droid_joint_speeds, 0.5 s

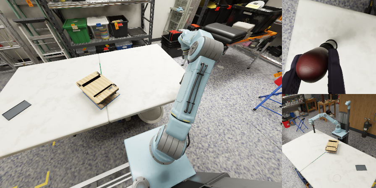R joints 47 43 21 68 -77 113 -85, 468 -406 209, -47 -23 -85, -44 90 0, 34. Torso joints 416. Base. Camera 11 159 637, 59 -21 -78, -34 -94 0

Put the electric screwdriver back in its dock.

[0.00, 0.01, 0.00, 0.00, 0.00, -0.01, 0.00, 0.64, 0.000, 0.000, 0.000, 0.000]
